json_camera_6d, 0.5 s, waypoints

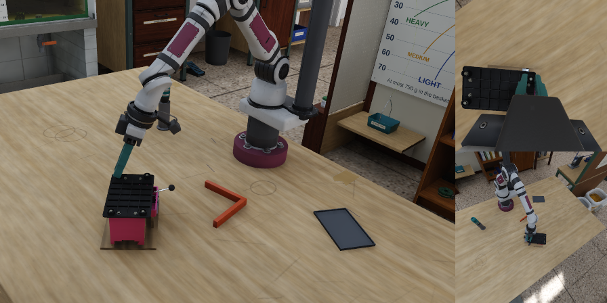R -257 43 1066, -42 80 42, -9 -50 86, 16. Camera 699, 9 -87 -49
{"arm": {"position": [-0.257, 0.043, 1.066], "rotation": [-0.901, -0.326, -0.286, -0.093, -0.499, 0.862], "gripper": 0.016}}

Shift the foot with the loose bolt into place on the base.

{"arm": {"position": [-0.258, 0.045, 1.067], "rotation": [-0.901, -0.326, -0.286, -0.093, -0.499, 0.862], "gripper": 0.000}}
